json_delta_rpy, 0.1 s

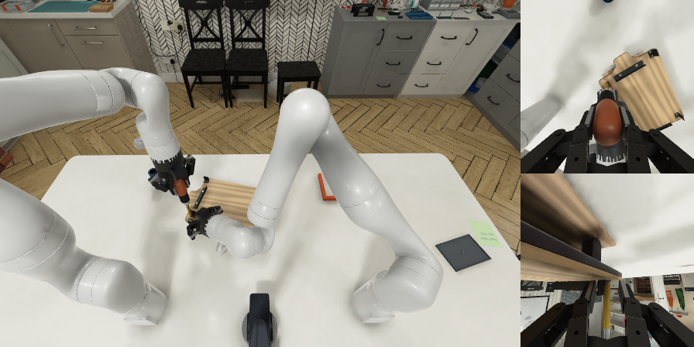R 308 210 866, 52 62 -59, -76 65 0, 33. L 332 234 1022, 0 1 -100, 70 -71 -1, 34. Camera -84 -1 1581, 63 -1 -77, -1 -100 0

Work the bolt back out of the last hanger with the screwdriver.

{"left": {"grip": 0.00}}
